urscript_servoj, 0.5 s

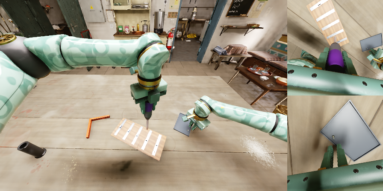R joints 73 52 -88 100 -140 91 -95, 474 -290 794, 3 -6 -100, 87 49 0, 11. L joints 113 12 -91 102 -111 107 -99, 407 -10 1043, -1 -1 -100, 43 -90 0, 33. Torso joints 298. Base. Camera 166 2 1339, 73 2 -68, 2 -100 0
servoj([1.2768, 0.9145, -1.5325, 1.7508, -2.4430, 1.5929, -1.6605]) # right
rq_move(229) # right
servoj([1.9659, 0.2159, -1.5931, 1.7860, -1.9293, 1.8746, -1.7280]) # left
rq_move(177) # left
set_torso([0.298])
set_base([0.000, 0.000, 0.0000])

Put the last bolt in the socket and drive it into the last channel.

servoj([1.2730, 0.9057, -1.5344, 1.7493, -2.4487, 1.5916, -1.6515]) # right
rq_move(228) # right
servoj([1.9671, 0.2161, -1.5924, 1.7858, -1.9285, 1.8756, -1.7287]) # left
rq_move(201) # left
set_base([0.000, 0.000, -0.0001])
